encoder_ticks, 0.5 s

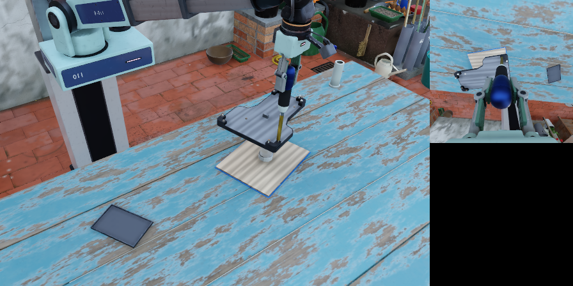R joints -22 106 177 177 0 -108 11, 771 287 392, -3 -1 -100, 19 -98 0, 34. Torso joints 665. Base. Camera 1347 -303 878, -64 42 -65, 55 83 0
1803,3254,177,177,2053,824,2173,34,665,0,0,2048

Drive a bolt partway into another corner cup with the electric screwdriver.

1803,3256,177,177,2053,825,2173,0,665,0,0,2048
